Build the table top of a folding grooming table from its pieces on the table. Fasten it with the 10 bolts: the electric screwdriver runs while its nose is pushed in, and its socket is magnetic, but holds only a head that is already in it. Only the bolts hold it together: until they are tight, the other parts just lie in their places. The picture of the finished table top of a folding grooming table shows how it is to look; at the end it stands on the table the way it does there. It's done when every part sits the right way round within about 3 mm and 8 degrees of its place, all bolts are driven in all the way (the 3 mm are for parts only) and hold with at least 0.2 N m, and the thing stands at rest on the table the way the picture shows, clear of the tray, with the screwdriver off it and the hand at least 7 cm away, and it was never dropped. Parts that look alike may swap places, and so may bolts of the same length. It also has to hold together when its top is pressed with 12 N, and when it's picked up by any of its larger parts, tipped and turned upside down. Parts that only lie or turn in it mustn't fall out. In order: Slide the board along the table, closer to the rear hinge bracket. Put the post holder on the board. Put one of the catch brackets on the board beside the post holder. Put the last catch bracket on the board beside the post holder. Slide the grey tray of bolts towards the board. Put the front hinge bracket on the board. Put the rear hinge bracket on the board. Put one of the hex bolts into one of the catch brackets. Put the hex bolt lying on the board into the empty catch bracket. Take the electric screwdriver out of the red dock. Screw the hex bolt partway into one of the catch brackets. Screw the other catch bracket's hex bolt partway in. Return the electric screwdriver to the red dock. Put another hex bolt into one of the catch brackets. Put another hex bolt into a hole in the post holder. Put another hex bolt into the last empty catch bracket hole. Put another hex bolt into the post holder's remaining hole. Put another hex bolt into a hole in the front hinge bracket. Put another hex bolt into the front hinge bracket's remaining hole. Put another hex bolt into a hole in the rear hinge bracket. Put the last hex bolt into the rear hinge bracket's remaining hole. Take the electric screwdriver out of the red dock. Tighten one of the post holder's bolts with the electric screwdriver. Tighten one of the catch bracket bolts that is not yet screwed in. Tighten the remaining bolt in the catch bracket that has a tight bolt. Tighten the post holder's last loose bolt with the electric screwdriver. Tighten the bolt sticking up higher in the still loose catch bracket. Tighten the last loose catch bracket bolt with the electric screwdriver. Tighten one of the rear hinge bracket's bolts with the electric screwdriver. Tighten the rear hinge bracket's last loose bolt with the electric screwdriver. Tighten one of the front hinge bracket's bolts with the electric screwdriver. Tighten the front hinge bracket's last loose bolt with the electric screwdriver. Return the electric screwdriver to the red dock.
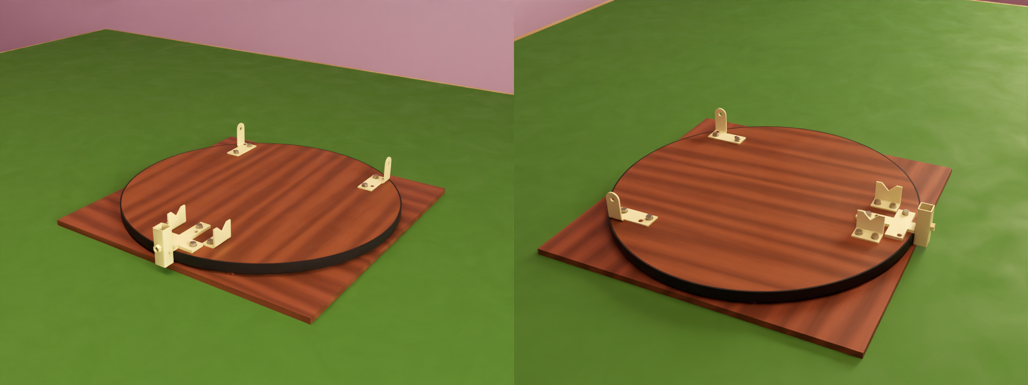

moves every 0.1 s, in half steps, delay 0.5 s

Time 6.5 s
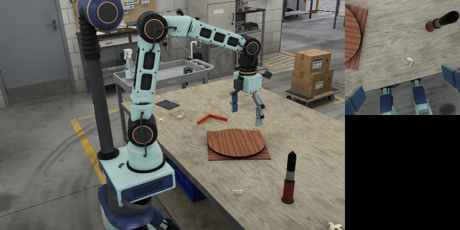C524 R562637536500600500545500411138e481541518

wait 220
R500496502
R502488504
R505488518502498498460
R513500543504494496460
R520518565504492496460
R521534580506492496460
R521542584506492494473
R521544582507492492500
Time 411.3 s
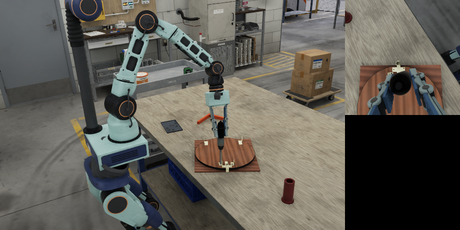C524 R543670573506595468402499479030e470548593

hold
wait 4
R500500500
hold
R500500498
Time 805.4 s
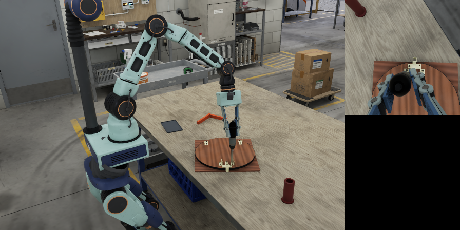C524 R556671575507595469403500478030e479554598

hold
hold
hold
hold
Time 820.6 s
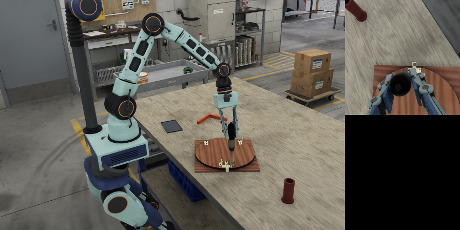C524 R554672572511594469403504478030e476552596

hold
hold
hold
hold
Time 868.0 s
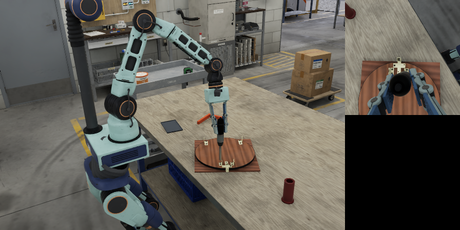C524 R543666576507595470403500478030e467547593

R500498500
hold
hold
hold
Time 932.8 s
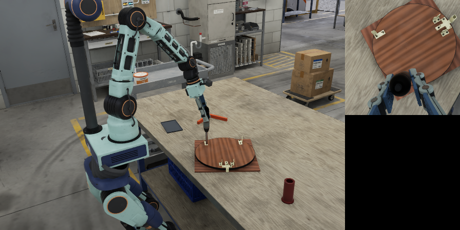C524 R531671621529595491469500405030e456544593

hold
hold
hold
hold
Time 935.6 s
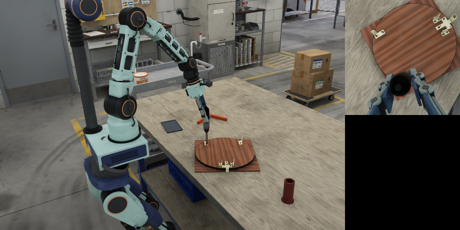C524 R531672621529595491469500405030e457544593

R498490500
R498488500
R500490500
hold
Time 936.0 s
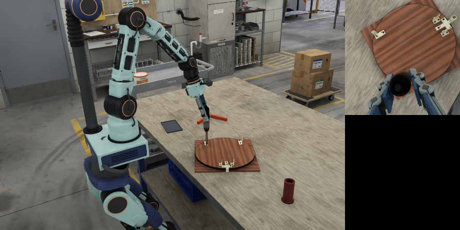C524 R531671621529595491469500405030e456544592

R500496500
hold
hold
hold
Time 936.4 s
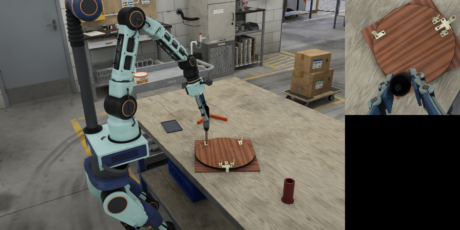C524 R531670621529595491469501405030e455543591

hold
hold
hold
hold
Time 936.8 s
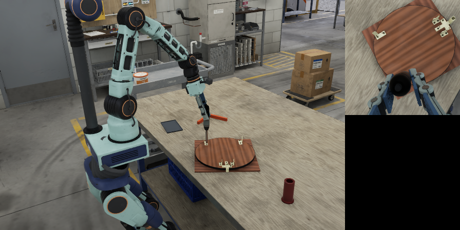C524 R531669621529595491469500405030e455543591

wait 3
R500496500
R498488500
R500480504
R505484512
R511496523
R510504527
R508504525
R505500514
hold
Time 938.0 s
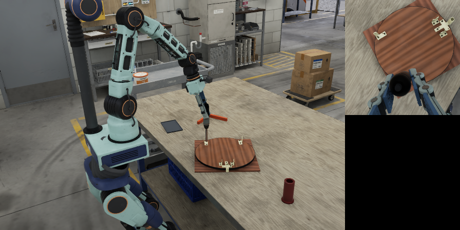C524 R531666621529595491469501405030e454543590

hold
hold
hold
hold
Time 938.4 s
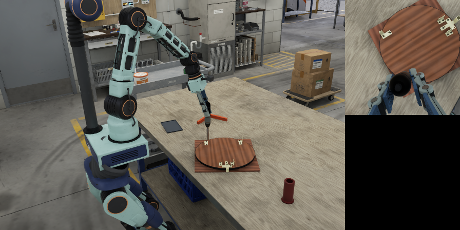C524 R533667626529595491469500405030e456544593

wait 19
R498500502
R496500504
R492500505
R492504505
R494508504
R496510502
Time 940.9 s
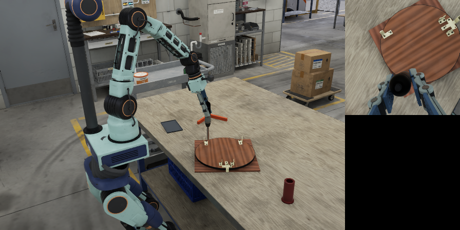C524 R533667626529595491469500405030e457544594

R498508500
R500504500
R500506500
R500508500
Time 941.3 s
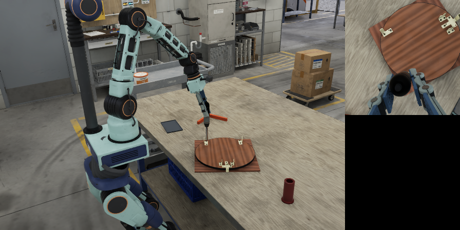C524 R532668627529595491469500405030e456544594

R500508500
R500510500
R500512500
R500510500
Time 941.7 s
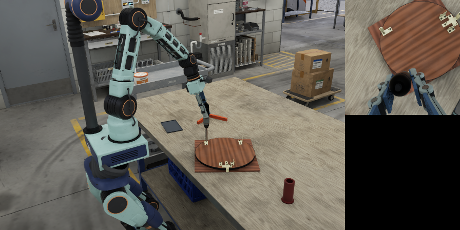C524 R532669627529595491469501405030e457545595

R500510500
R500512500
R500514500
hold
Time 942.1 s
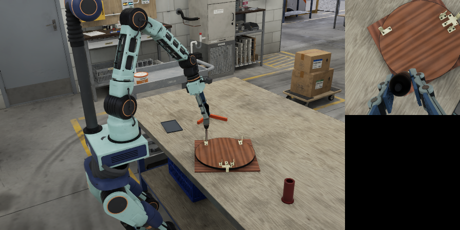C524 R532670627529595491469500405030e457545596

hold
R500514500
hold
hold
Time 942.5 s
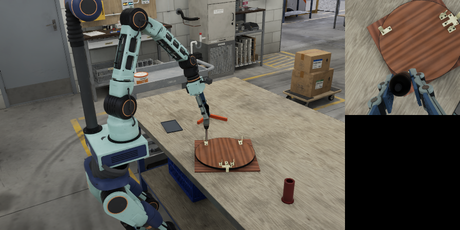C524 R532671627529595491469500405030e458545596

hold
hold
hold
hold
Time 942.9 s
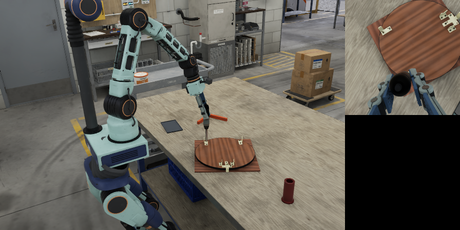C524 R531671627529595491469500405030e458545596

hold
hold
hold
hold
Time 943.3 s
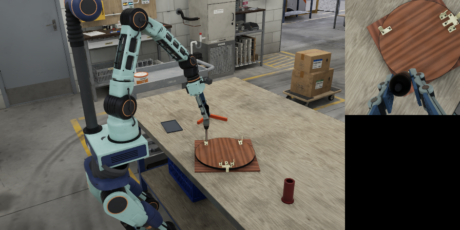C524 R531671628529595491469500405030e458545596

hold
hold
hold
hold
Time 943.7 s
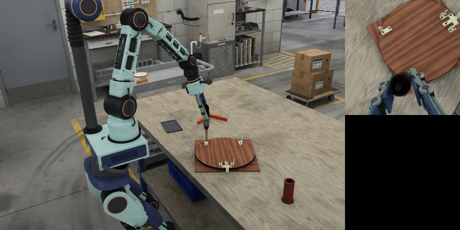C524 R531671628529595491469500405030e458545596

hold
hold
hold
hold
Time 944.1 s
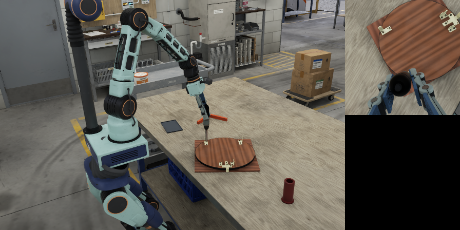C524 R531672627529595491469500405030e458545596

hold
hold
hold
hold
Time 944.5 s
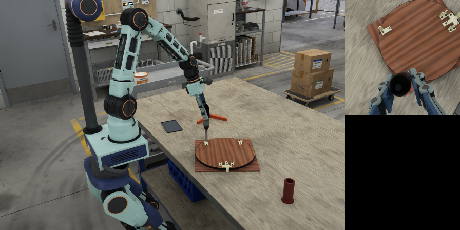C524 R532672627529595491469500405030e458545596

hold
hold
hold
hold
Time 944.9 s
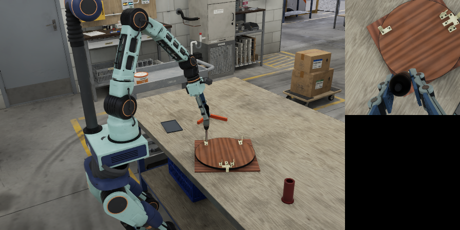C524 R532672627529595491469500405030e458545597

hold
hold
hold
hold
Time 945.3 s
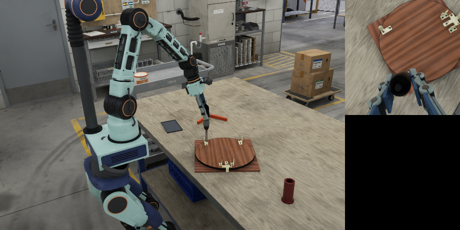C524 R531672627529595491470500405030e458545596

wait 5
R500506500
R500504500
R500500500
R500498500
R500496500
R500494500
R500490500
R500488500
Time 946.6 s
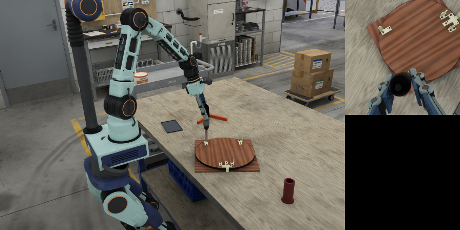C524 R531672627529595491469500405030e458545596

R500488500
hold
R500492500
R498492500
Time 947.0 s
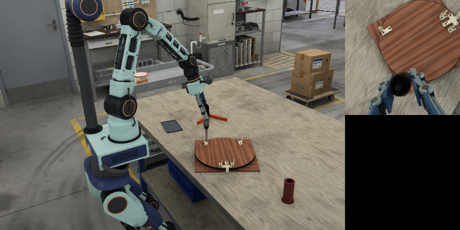C524 R532671627529595491469500405030e457545596

hold
hold
hold
hold
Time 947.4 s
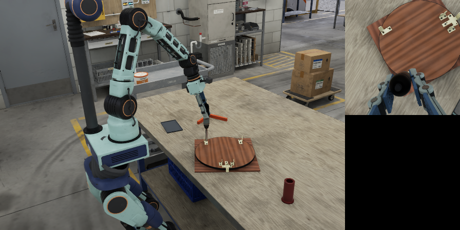C524 R532670627529595491469500405030e457545595

hold
hold
hold
R500498500
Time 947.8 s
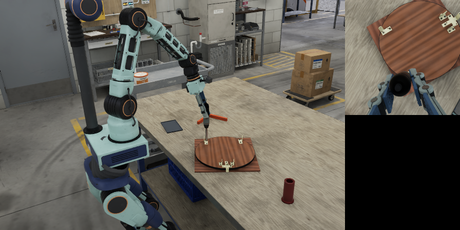C524 R532669627529595491469500405030e457545595

hold
hold
hold
hold
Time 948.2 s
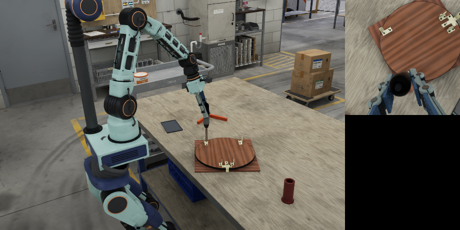C524 R531669627529595491469501405030e457544595

hold
hold
hold
hold
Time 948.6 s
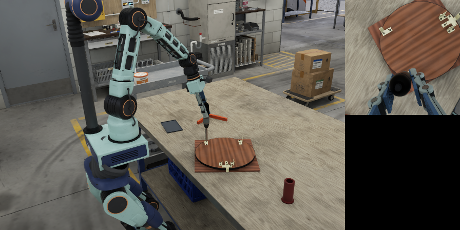C524 R532669627529595491469500405030e457545595

hold
hold
hold
hold
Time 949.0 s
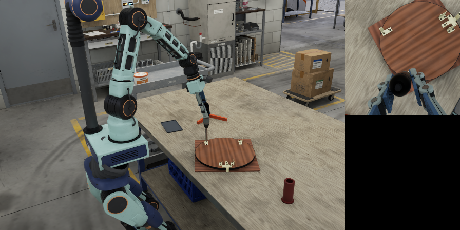C524 R532669627529595491469500405030e457545595

hold
hold
hold
hold
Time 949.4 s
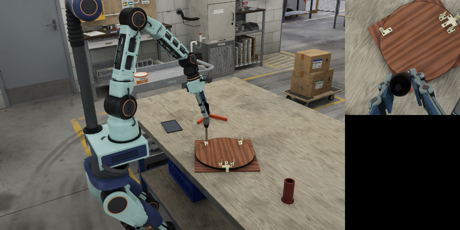C524 R532669627529595491469500405030e457545595

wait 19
R500494500
R500490500
R510482497500498500500
R526478494
R553482487500496500500
R575490481500494500500
R590492476500494500500
R590490476500494498500
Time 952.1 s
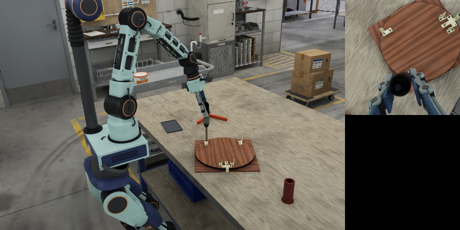C524 R532668627529595491469500405030e456544594

R590490476500494498500
R588490476500494498500
R586492478500494498500
R578494479500494496500
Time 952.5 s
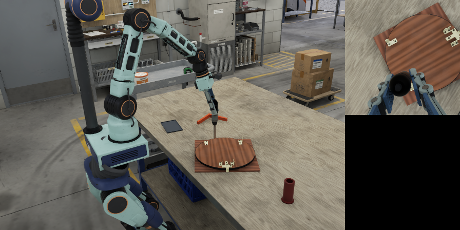C524 R544665624528596492472500404030e461546594

R557494484500494498500
R539494491
R518496497
R504498498500500498500
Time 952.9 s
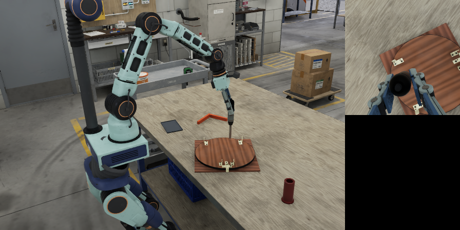C524 R564663619529596493477500403030e472550596

hold
hold
hold
hold
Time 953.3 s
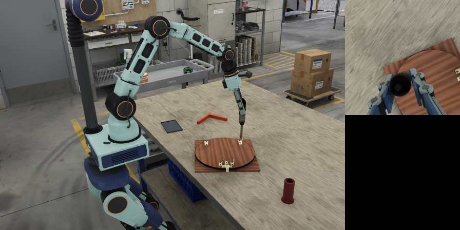C524 R575662616529596494480500402030e480554595

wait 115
R498498506
R497500514
R496502526
R496502536
R494506534
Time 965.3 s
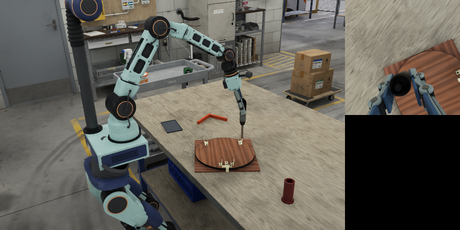C524 R575662616530595494480501402030e480554595

R494514528
R497520514
R500524504
R500520500
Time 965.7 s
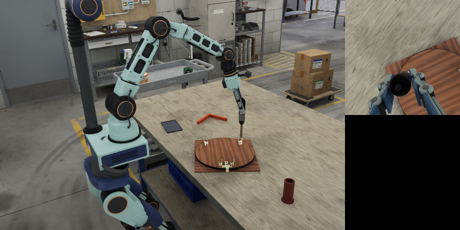C524 R575663620530595494480501402030e481555597

R498514500
R498508500
R500506500
R500506500
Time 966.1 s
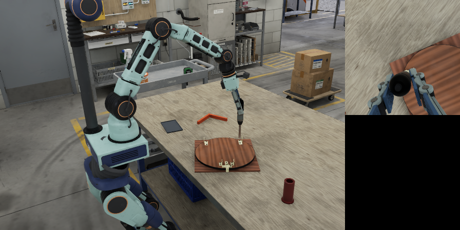C524 R574666624530595494480500402030e481557600

R500506500
R500506500
R500510500
R500512500
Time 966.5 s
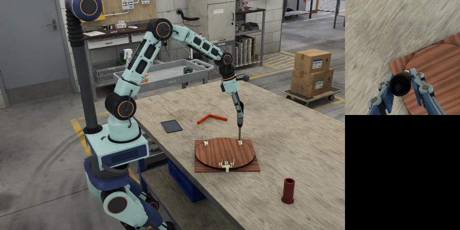C524 R574669624530595494480501402030e483558601

R500512500
R500512500
R500514500
hold
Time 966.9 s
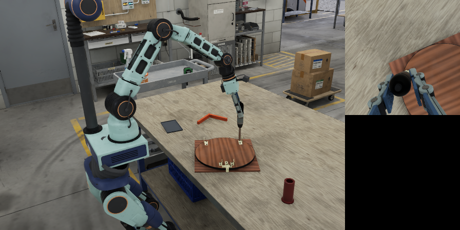C524 R574670624530595494480501402030e483558601

R500514500
hold
hold
hold
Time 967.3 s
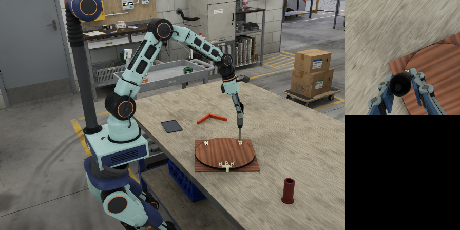C524 R574671625530595494480501402030e483558601

hold
hold
hold
hold
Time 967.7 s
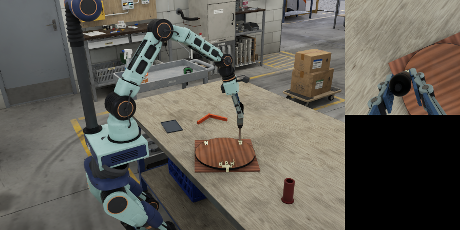C524 R574671625530595494480500402030e484558601

hold
hold
hold
hold
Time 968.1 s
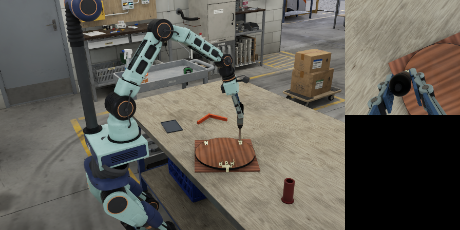C524 R574671625530595494480500402030e484558601

hold
hold
hold
hold
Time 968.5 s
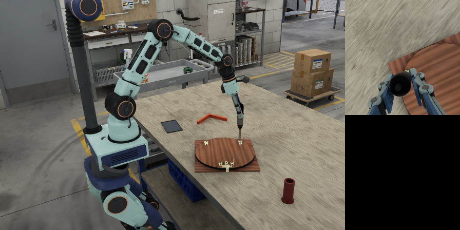C524 R574671625530595494480500402030e484558601

hold
hold
hold
hold
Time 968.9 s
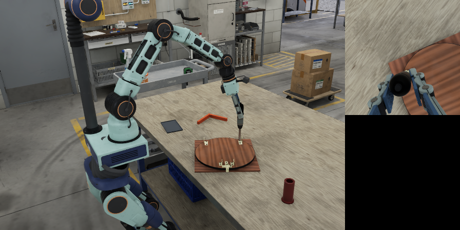C524 R574671625530595494480501402030e484559601

hold
hold
hold
hold
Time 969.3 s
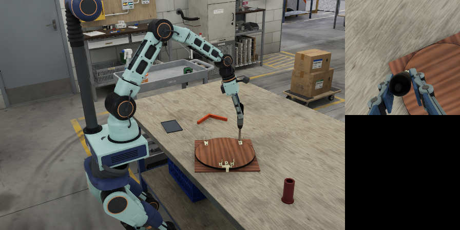C524 R574672625530595494480501402030e484559601

hold
hold
hold
hold
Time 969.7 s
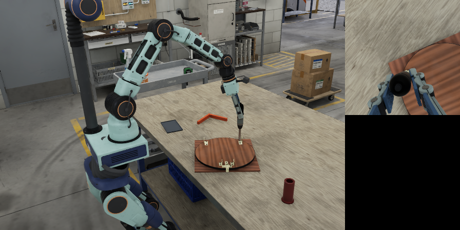C524 R574672625530595494480501402030e484559601

hold
R500508500
hold
hold
